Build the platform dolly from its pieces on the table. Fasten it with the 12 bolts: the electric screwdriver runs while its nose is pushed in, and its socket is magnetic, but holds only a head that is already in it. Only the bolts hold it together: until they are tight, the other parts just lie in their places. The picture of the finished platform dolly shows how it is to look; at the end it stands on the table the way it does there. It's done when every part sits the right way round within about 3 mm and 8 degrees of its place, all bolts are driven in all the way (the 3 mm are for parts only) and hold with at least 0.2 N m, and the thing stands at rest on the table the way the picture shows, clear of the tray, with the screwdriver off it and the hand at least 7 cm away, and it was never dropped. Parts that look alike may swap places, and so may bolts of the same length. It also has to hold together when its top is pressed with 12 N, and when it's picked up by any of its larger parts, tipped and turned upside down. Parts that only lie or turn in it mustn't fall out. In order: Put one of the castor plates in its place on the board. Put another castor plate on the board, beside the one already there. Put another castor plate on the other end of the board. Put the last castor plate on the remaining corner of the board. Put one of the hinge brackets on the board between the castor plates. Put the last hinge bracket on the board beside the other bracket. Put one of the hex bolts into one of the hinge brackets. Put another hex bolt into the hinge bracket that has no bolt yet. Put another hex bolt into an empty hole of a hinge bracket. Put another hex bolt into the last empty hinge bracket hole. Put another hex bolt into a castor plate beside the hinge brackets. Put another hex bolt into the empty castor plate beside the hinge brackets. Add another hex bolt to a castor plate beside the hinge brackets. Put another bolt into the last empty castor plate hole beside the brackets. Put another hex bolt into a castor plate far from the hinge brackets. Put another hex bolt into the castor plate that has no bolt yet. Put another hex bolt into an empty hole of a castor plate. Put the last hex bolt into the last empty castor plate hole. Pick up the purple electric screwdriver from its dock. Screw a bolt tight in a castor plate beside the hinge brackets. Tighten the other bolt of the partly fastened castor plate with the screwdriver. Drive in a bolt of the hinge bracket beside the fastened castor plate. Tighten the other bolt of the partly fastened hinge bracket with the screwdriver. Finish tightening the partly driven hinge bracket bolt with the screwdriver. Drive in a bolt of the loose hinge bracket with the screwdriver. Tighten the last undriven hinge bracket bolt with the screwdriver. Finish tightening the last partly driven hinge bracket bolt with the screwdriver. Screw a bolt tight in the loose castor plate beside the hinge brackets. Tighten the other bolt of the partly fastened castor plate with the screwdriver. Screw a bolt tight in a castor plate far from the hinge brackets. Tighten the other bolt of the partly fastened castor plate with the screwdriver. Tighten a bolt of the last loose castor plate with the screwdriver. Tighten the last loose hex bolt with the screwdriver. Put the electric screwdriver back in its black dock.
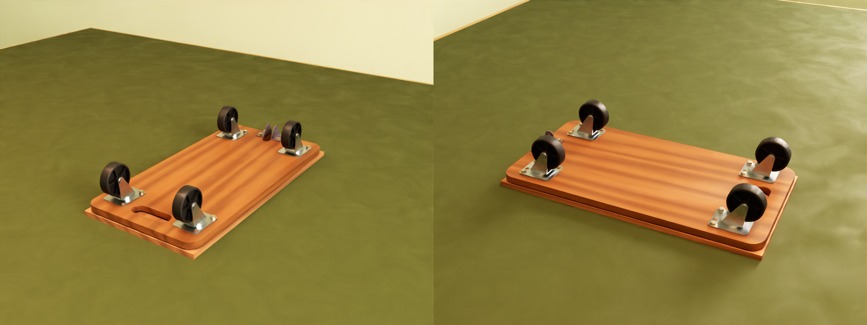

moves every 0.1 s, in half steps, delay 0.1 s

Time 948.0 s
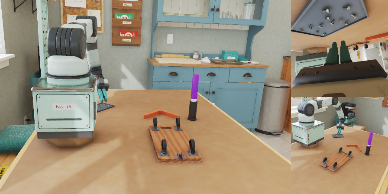C516 R449607594535562429590500544011e432510582

R498498501507482514500e539472493
R495500504514464524500
R492502506520448533500
R491504509521436534500
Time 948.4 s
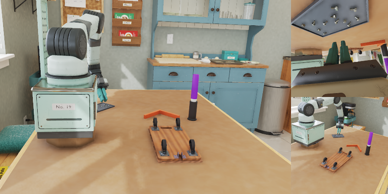C516 R448608595539573445576508565011e437500579

R492504511522432532500e508426474
R490502511522428527500
R490500511520426519500
R490500511521422512500e471446476
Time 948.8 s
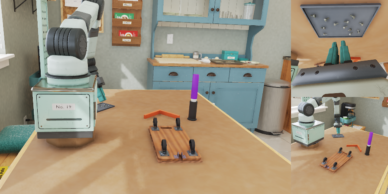C516 R446608597544587479531507595011e436485574

R491498513520420506500
R489498510516432501500
R492498506513454498500
R496500502507470497500e473494495
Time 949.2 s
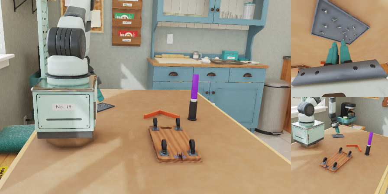C516 R444608599544589512483495598011e426478570

R497504499504476494500e547508506
R498502501505478496500e618524510
R497498508507478497500e631530506
R495496509509474496500e592530502
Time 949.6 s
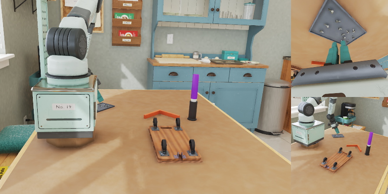C516 R444608600544587523466493594011e444481571

R495498507514458487500e564538505
R490498507518440478500e558552510
R488498508521430470500e558570514
R488498508521434465500e552580515
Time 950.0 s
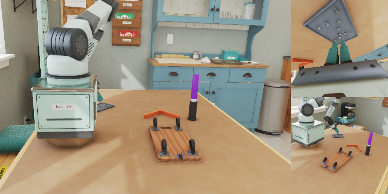C516 R442608601542576550431491572011e457492573

R489500505519446466500e540580514
R490500503516460473500e517560512
R496500502509476482500
hold
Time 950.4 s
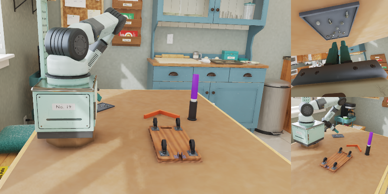C516 R440607602537562569412499547011e462503575

hold
hold
R500500500
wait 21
R500504500
R497514499
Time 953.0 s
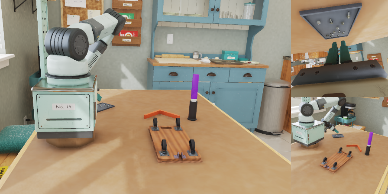C516 R440607602537561570412500547011e461504575

R497524499
R497530499
R496530497
R497524499
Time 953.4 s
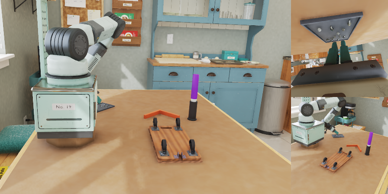C516 R439612602537561570412500547011e461510577

R500516500
R500508500
R500504500
hold
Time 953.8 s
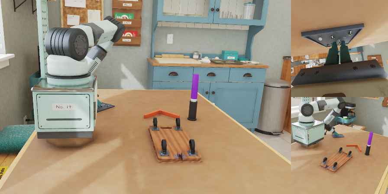C516 R439615602537561570412500547011e461512577

R500502500
R500504500
R500504500500500500489
hold
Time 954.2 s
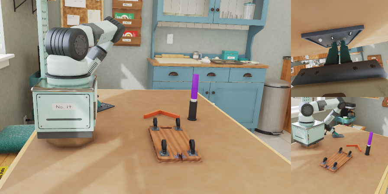C516 R439616602537561570412500547011e461513577

hold
hold
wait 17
R502496499
R504482500499500498500
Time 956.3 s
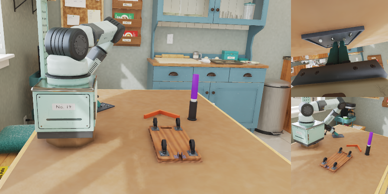C516 R439616602537561570412500547006e461513577

R517468498496500495500
R543456493487496486500
R570454489477494480500
R587462483471492476500e519408462
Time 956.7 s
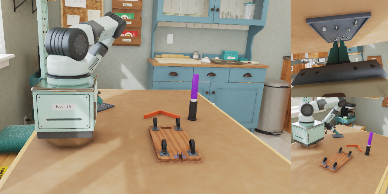C516 R446609601540563566411509545006e464500573

R595470476466490476500
R603476470464488475500
R601482465462486476500
R598484459461484479500e508440461
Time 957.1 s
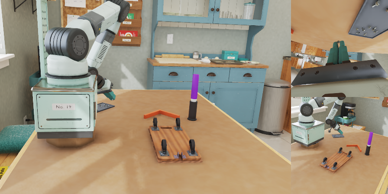C516 R466603596547570553412535532006e468484564

R596486454461484483500
R592488447462484485500
R592488438463484487500e509458463
R589490435462482490500
